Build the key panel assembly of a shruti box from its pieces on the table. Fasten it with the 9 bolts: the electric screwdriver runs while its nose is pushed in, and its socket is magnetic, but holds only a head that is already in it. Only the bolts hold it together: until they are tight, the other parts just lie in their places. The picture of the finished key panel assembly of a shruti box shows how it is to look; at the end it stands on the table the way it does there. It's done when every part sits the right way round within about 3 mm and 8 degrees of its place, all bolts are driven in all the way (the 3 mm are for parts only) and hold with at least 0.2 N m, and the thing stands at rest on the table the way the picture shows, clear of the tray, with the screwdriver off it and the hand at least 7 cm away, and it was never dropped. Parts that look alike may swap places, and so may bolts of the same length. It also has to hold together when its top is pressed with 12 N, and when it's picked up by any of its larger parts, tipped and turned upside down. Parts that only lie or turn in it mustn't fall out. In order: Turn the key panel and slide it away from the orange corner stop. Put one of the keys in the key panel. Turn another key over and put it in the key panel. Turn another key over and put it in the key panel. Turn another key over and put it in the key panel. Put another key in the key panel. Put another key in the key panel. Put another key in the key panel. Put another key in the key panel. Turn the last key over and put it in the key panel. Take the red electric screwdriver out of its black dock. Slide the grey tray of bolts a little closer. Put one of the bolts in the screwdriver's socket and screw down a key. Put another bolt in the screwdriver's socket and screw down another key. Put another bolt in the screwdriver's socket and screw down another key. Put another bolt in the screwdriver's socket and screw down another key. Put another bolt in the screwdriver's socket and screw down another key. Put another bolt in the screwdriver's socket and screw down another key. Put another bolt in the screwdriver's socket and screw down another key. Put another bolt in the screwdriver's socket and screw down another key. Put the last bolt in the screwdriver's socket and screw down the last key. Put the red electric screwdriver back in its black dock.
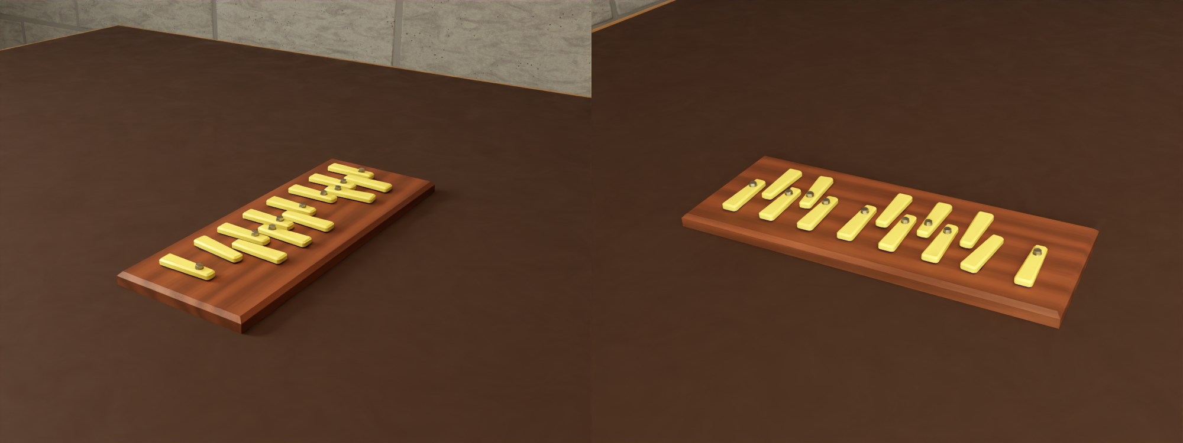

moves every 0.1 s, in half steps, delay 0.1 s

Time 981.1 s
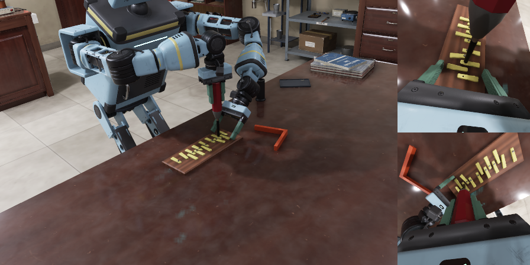C528 R505638562500600500408500460033e431592542 L508676565446564446429500570090e547602662

hold
hold
R502508499
hold
hold
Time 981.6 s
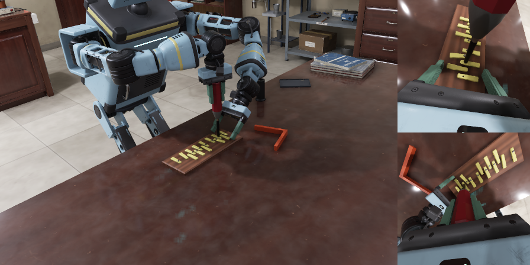C528 R505638562500600500408500460033e432592542 L508676565446564446429500570090e547602662

hold
hold
Re500512500
hold
hold
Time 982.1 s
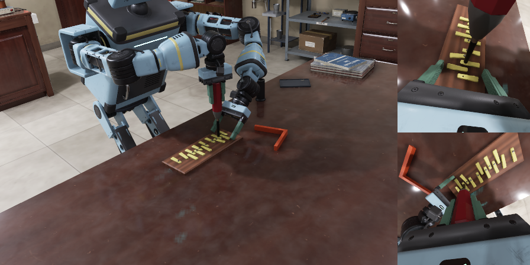C528 R505639562499600500408500460033e432593542 L508676565446564446429500570090e547602662

hold
hold
hold
hold
hold
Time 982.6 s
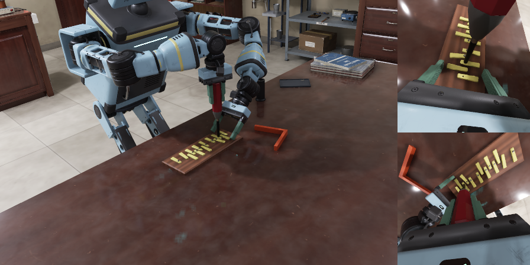C528 R505639562500600500408500460033e432594542 L508676565446564446429500570090e547602662

hold
hold
hold
hold
R499506498
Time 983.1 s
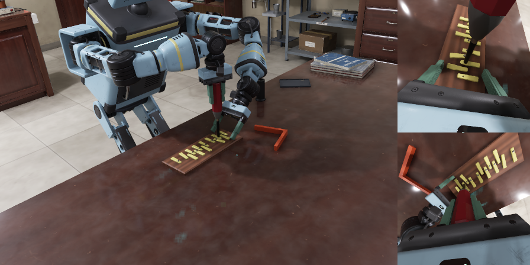C528 R505639562500600500408500460033e432594542 L508676565446564446429500570090e547602662

hold
hold
R502506499
R502508499
hold
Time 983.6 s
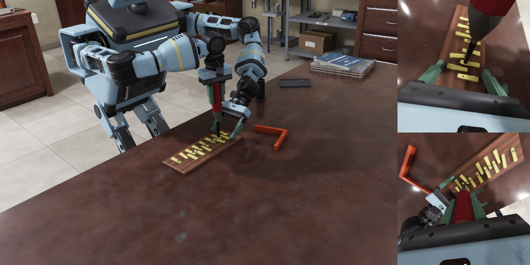C528 R505639562500600500408500460033e432594542 L508676565446564446429500570090e547602662

hold
hold
hold
hold
hold
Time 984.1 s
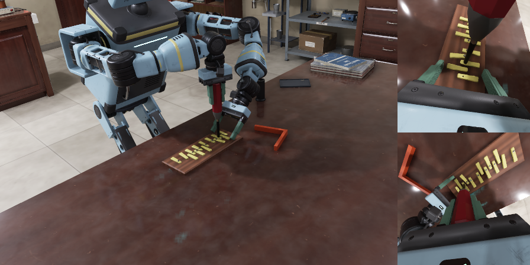C528 R505639562500600500408500460033e432594542 L508676565446564446429500570090e547602662

hold
hold
R499508498
hold
hold
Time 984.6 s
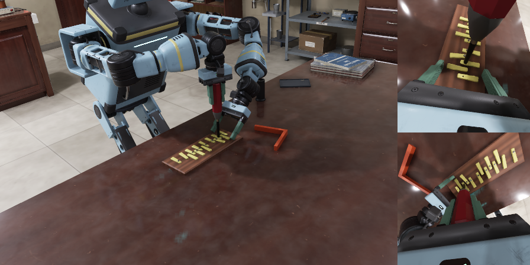C528 R505639562500600500409500459033e432594542 L508676566446564446429500570090e547602662

R502506499
hold
hold
hold
hold
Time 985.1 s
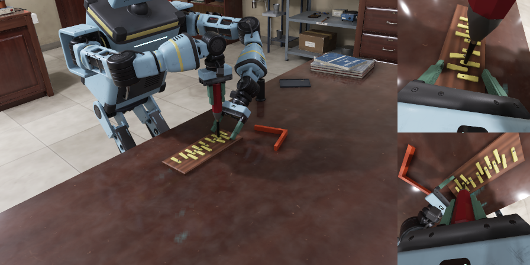C528 R505639562500600500408500460033e432594542 L508676566446564446429500570090e547602662

hold
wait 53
R501502498
R501498498
R502492499
R502484499 L499510502
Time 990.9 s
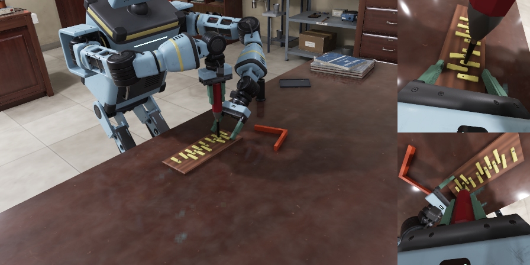C528 R505639562499600501408500460033e432594542 L508676566446564446429500570090e547602662

R500474500 L501506504
R502462501 L505496509
R503462503 L509484516502500499503
R505460503 L519470524502498499503
R505458505 L532464533503496497492
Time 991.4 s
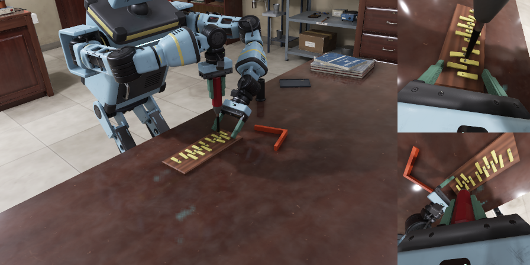C528 R506632562499600501408499460033e433590543 L509674567446565446429500570092e548600663

R507456504 L546466545505492496500e514448544
R507454502e505464511 L558472559509488493493
R505458503 L565480567510486491500
R505464503 L570484572512484490494
R505472503 L571486576514482492500e508466573
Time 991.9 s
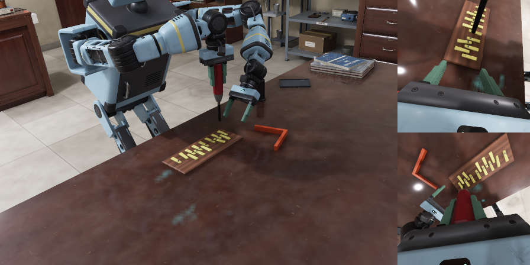C528 R507621563499600501408500460033e434582545 L522666581455571445423500564078e551586676

R505478503e504484507 L571484574514482492495e508482579
R503490503 L569486576514482492500e504492582
L573484575512482490494e500498583
R498500501 L572486578514484492500e499510584
L572480578514484492495e494516581
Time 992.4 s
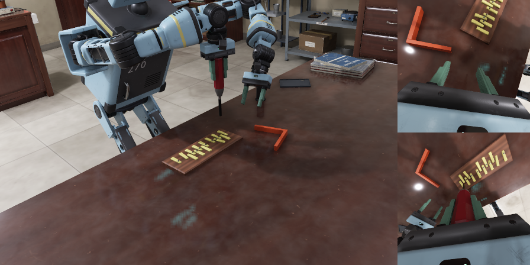C528 R508617563499600501408499460033e436580547 L542662602470580448413499549061e553581698

Re498496501 L572482579515482494500e491520577
L573486581517482495494
L578478578515480494500e486512560
L573488581515476494494
L569492584517470495500
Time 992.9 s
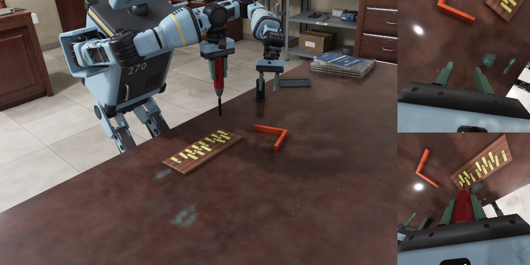C528 R508617563499600500408500460033e436580547 L562657623483588456406499533050e550585718

L567494585517462495495
L564504586518456497500
L564510586516450500494
L564512588517448501500
L563514592517448501495e487506527
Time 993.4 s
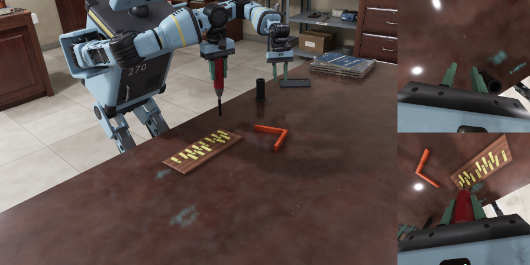C528 R508617563499600501408500460033e436580547 L580657647500595467400499496033e545589731

L560514589516448504500
L560514589516448506494
L558518590517448508500
L560516589515448508494
L558516590513448509500
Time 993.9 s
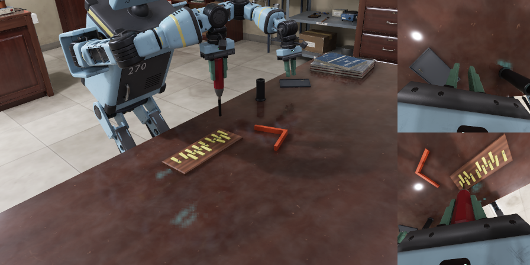C528 R508617563499600501408500460033e435580547 L597661672507599485414498448022e543591736

L556514588513448509496
L552514583511450509500
L545518572509456510500
L532524553507468509500
L520528534505480505500
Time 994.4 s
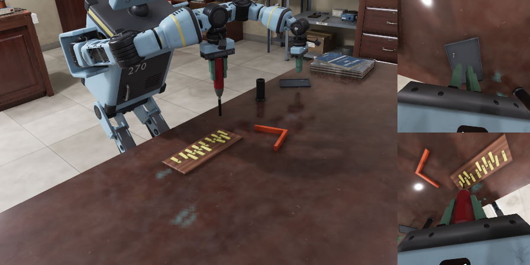C528 R508617563499600500408500460033e435580547 L612666695501600497448498415012e545592731

L511526518502488501500
L504522507500496500503
L501512502500500500500
L500504500500500500496
hold
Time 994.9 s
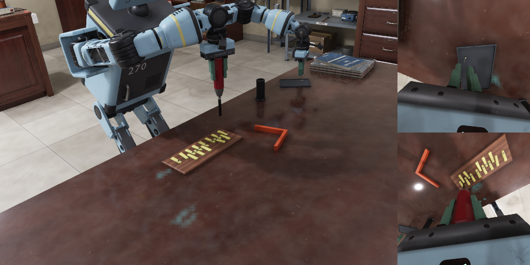C528 R508617563499600501408500460033e435580547 L615672700499600499457499410015e547594727

hold
hold
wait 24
L502502499502502499500
L503506497502506499500
L507512494500508500500
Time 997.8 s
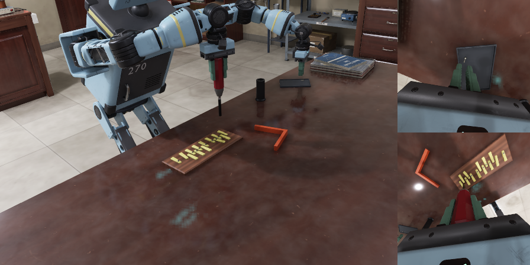C528 R508617563499600501408500460033e435580547 L615672699499600500456499410011e547594727

L512514492500510500500e508514483
Re500500500 L516518491500514500500
L516518491500514500500e509516473
L514516490499510498500
L504524501500508500500
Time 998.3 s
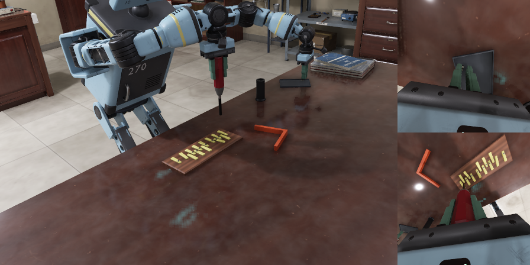C528 R508617563499600500408500460033e436580547 L618677697499600500446499416011e550596721

L505512496
L502510499
L500508500
L500506500
hold
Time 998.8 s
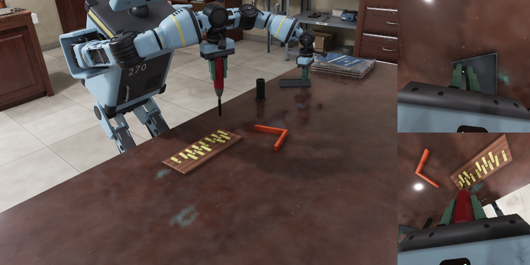C528 R508617563499600501408500460033e436580547 L619680697499600499444499417012e551599718

hold
L500504500500500500489
hold
hold
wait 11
L496506495
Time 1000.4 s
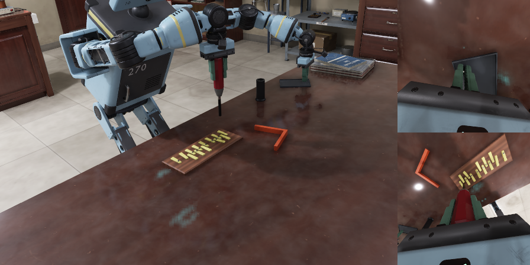C528 R508617563499600501408500460033e436580547 L620680697500600500444500417006e550599719

L495506491
L494504485
L493504483
L494504485
L495504489501500502515e501508502
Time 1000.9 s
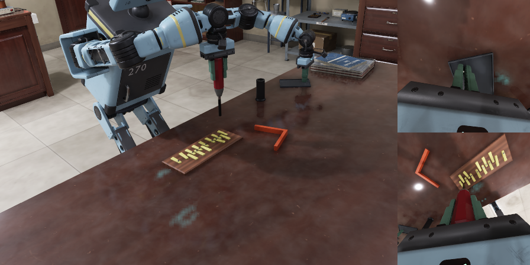C528 R508617563499600501408500460033e436580547 L619680695500600500444500417006e550598719

Re500500500 L495504491499500502505
Le498506501
hold
hold
L495504505
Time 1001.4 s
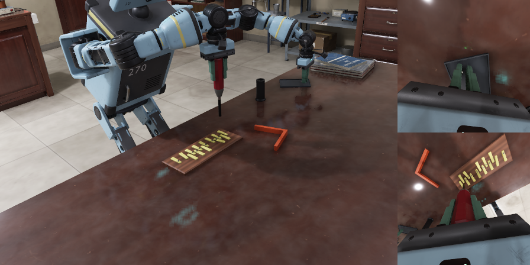C528 R508617563499600501408499460033e436581547 L618680693499600499444499417011e551599719

L492504508
L489504511
L485504514
L484504517
L483504515
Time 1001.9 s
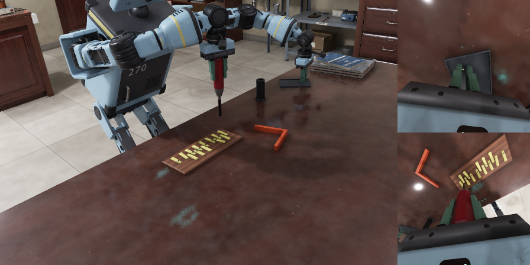C528 R508617563499600501408500460033e436581547 L617680694500600499444499417011e550599721

L487504512
L489504511
L492504508
hold
hold
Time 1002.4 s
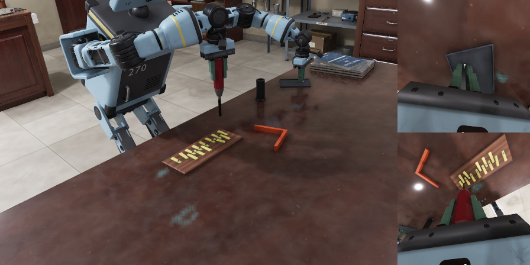C528 R508617563499600501408500460033e436581547 L614680696500600499444499417011e548599725

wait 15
L497506503
hold
L497506503502500501489
hold
hold
hold
hold
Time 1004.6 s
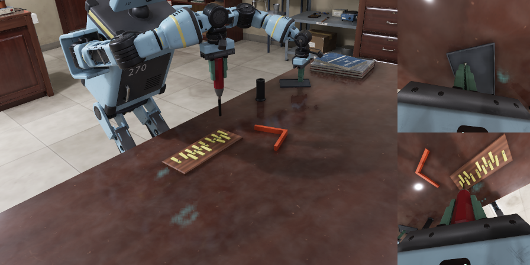C528 R508617563499600501408500460033e436581547 L614680696500600500444500417001e548598725

hold
hold
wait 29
L498504501498500501508
L498498501
L498490501
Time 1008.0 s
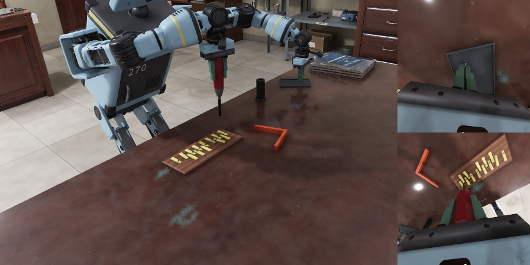C528 R508617563499600501408500460033e436581547 L614680696500600500444499417002e548599726

L499472498500502500500
L496460495500504500500
L490456486499514496500
L484456471494528493500
L472460454489544491500
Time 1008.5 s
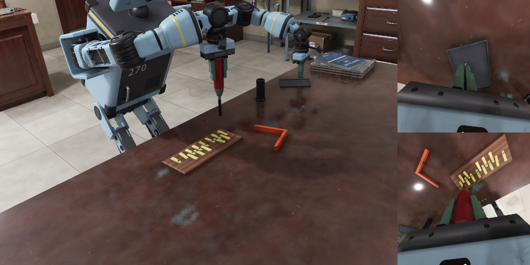C528 R508617563499600501408500460033e436581547 L613672695500600499440499420002e547596729

L462464438486556487500
L452468426482566488500
L449472421479572491500
L448474419477574492500
L448474419476572496500e499492502
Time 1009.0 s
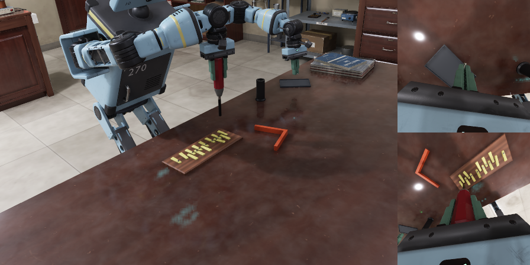C528 R508617563499600501408500460033e436581547 L602662678506598483407499464002e542596737

L444474418475574501500
L444472418474574503500
L443474423476574505500
L441472423477574508500
L439472424479574512500e529488440
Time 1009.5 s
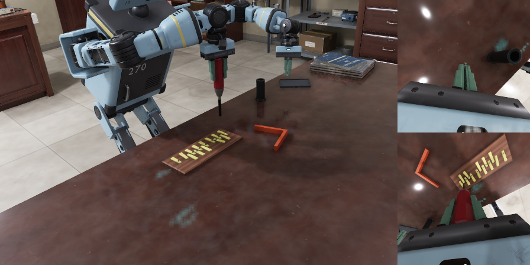C528 R508617563499600501408499460033e436580547 L587655656487592462405500532002e544594734

L438474426480572516500
L439476430482574517500
L438484434485570519500
L436490435487560520500e521504405
L431500432490548524500
